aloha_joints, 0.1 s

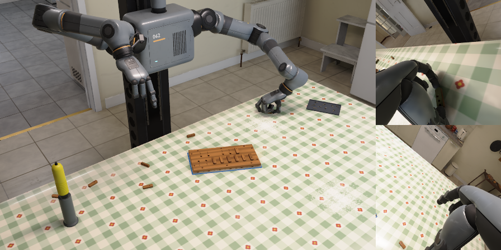R joints 46 122 -31 128 101 -56 37, 504 -359 346, 0 0 -100, 100 0 0, 71, tips 17 -13 122, 29 105 124, 6 44 75, -13 40 67. L joints 22 68 -31 99 106 -91 -101, 437 324 0, 0 -1 -100, 57 82 -1, 20, tips 17 -21 107, 26 -72 108, 6 -44 68, -13 -40 60. Torso joints 587. Base. Camera 1477 -869 950, -68 48 -55, 59 81 -2
[0.389, 1.186, -0.548, 1.721, 1.855, -1.590, -1.756, 0.21, 0.017, -0.021, 0.107, 0.026, -0.072, 0.108, 0.006, -0.044, 0.068, -0.013, -0.040, 0.060, 0.805, 2.124, -0.545, 2.227, 1.769, -0.981, 0.645, 0.74, 0.017, -0.013, 0.122, 0.029, 0.105, 0.124, 0.006, 0.044, 0.075, -0.013, 0.040, 0.067, 0.587, 0.000, 0.000, 0.000]

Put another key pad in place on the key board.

[0.381, 1.191, -0.540, 1.728, 1.860, -1.582, -1.764, 0.17, 0.017, -0.023, 0.107, 0.026, -0.070, 0.108, 0.006, -0.044, 0.065, -0.013, -0.041, 0.059, 0.805, 2.124, -0.545, 2.227, 1.768, -0.981, 0.646, 0.74, 0.017, -0.013, 0.122, 0.029, 0.105, 0.123, 0.006, 0.043, 0.075, -0.013, 0.040, 0.067, 0.587, 0.000, 0.000, 0.000]
